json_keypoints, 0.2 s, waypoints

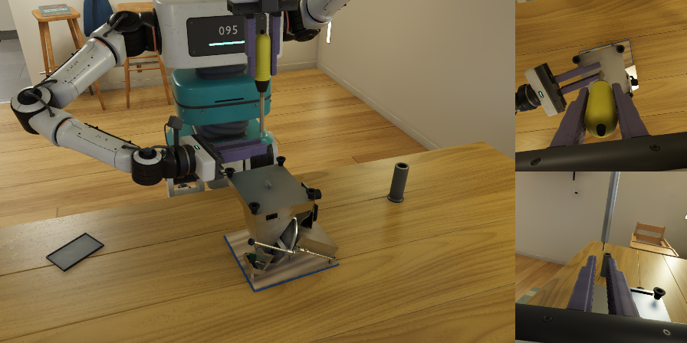R 399 3 272, -22 97 -9, 98 22 0, 16. L 395 11 451, 1 0 -100, -2 100 0, 34. Base. Camera 1229 -258 753, -81 25 -53, 30 96 0
{"right": {"points": [425.1, -113.7, 283.2, 381.3, -1.1, 272.4, 416.2, 6.8, 272.3]}, "left": {"points": [394.4, 10.6, 571.4, 394.6, 37.9, 451.5, 395.5, -15.9, 451.4]}, "base": [0.0, 0.0, 0.000]}

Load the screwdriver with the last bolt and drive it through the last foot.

{"right": {"points": [428.3, -128.8, 285.8, 384.1, -16.4, 274.3, 418.9, -8.4, 274.2]}, "left": {"points": [393.7, 14.5, 568.9, 392.7, 36.7, 449.0, 393.5, -7.1, 448.9]}, "base": [-0.1, 0.0, 0.000]}
